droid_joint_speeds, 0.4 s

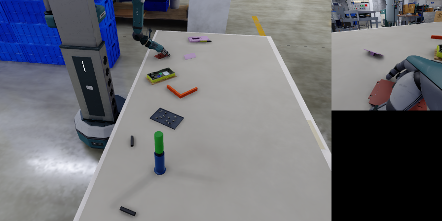R joints 89 70 116 -60 57, 106 -519 775, 51 -44 -74, -65 -76 0, 48, tips 15 4 125, 15 89 126, 7 43 73. Torso joints 710. Base. Camera -1406 -730 1551, 74 10 -66, 13 -99 0

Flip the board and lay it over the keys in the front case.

[0.07, -0.24, 0.26, -0.02, -0.07, 0.40, 0.000, -0.012, 0.000, 0.000, 0.012, 0.000, 0.000, 0.000, 0.000, 0.000, 0.000, 0.000, 0.000]
